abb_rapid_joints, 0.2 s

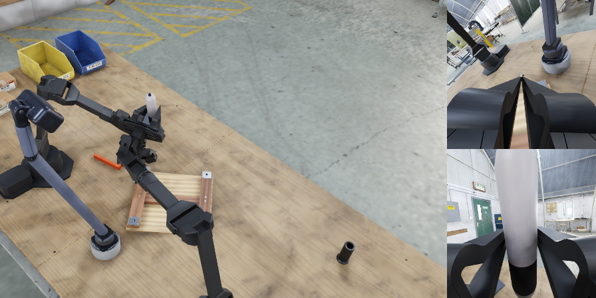R joints 85 19 68 -105 65 -85, 282 54 455, 90 35 25, 36 -93 -2, 32. L joints 47 11 111 73 72 27, 190 53 170, -60 -70 -39, -48 70 -52, 2. Camera -453 -778 1339, 59 43 -69, 66 -74 10
T_ROB_R: MoveAbsJ [85.3,19.4,68.1,-104.9,64.6,-84.8], vmax, fine, tool0;
T_ROB_R: g_MoveTo 31.8;
T_ROB_L: MoveAbsJ [47.5,11.5,110.6,73.3,72.3,27.2], vmax, fine, tool0;
T_ROB_L: g_MoveTo 1.8;

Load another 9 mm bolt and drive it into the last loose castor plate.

T_ROB_R: MoveAbsJ [85.3,22.3,59.1,-94.1,69.3,-96.6], vmax, fine, tool0;
T_ROB_R: g_MoveTo 21.1;
T_ROB_L: MoveAbsJ [45.8,8.1,119.4,92.9,70.9,28.4], vmax, fine, tool0;
T_ROB_L: g_MoveTo 0.0;
